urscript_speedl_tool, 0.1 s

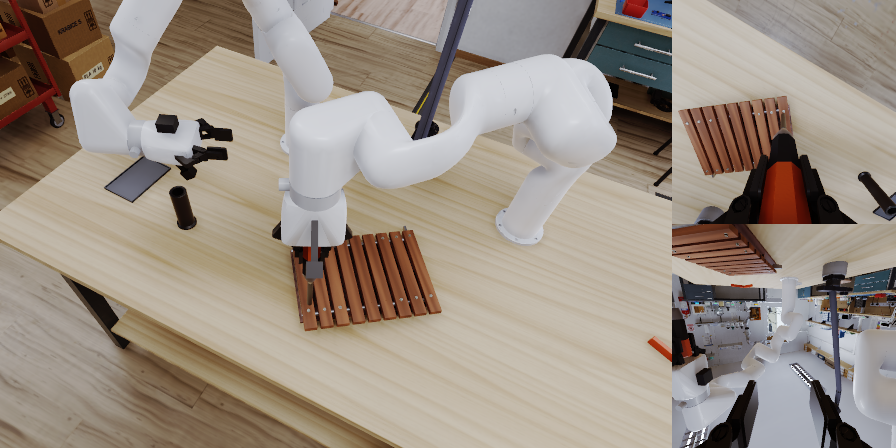R -201 639 716, 100 -1 -3, 3 0 100, 52. L 5 620 438, 0 100 1, -100 0 -5, 30. Camera 887, 6 78 62, 100 -8 0

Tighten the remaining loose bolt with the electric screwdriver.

speedl(in_tool([0.000, 0.000, 0.000, 0.00, 0.00, 0.00]), a=5) # right
rq_move(106) # right
speedl(in_tool([0.001, 0.000, 0.021, 0.00, 0.00, 0.00]), a=5) # left
rq_move(255) # left
